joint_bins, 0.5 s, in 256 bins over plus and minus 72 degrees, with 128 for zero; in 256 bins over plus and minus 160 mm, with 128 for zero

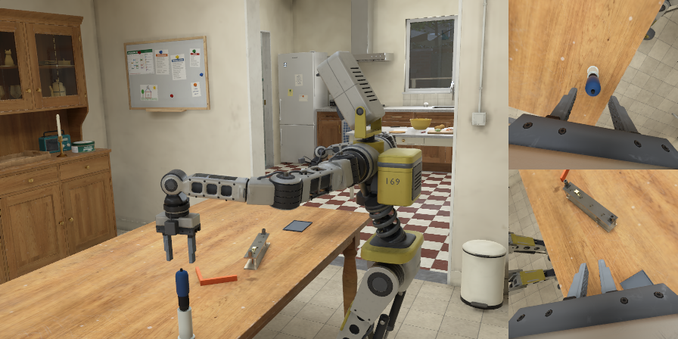R joints 67 80 -76 111 -70 60 -52, 403 -264 951, 15 55 -82, 96 -26 0, 20. L joints 81 83 -73 62 -94 97 -102, 361 637 1001, 0 -1 -100, -98 -18 0, 58. Torso joints 428. Base. Camera -454 1612 1481, 50 -85 -19, -87 -50 -4

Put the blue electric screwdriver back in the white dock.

done
